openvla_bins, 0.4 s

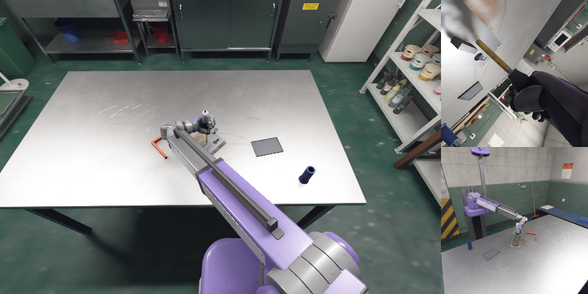R -8 -83 964, 97 24 -2, 18 -67 72, 0, tips 36 65 102, 19 31 74, 5 29 74, -8 26 69, -20 27 69. Base. Head 1 55. Camera 894, 0 -57 -82

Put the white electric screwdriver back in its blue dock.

126 121 122 126 124 124 0 128 128 127 128 128 128 128 128 128 128 128 128 128 128 128 128 128 128 128 128
